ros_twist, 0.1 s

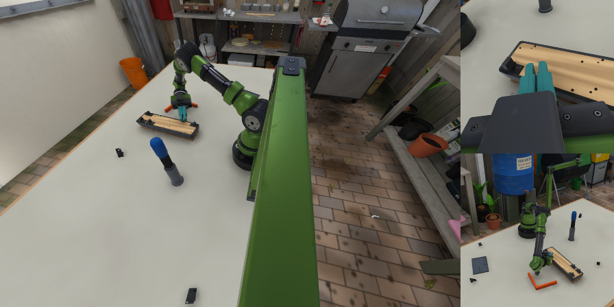R 352 -100 62, -39 86 -34, 91 41 0, 6. Camera -3 427 540, 14 -60 -78, -97 -23 0

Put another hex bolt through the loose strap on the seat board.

twist: {linear: {x: 0.000, y: 0.000, z: 0.000}, angular: {x: 0.00, y: 0.00, z: 0.00}}
gripper: {position: 0.005}
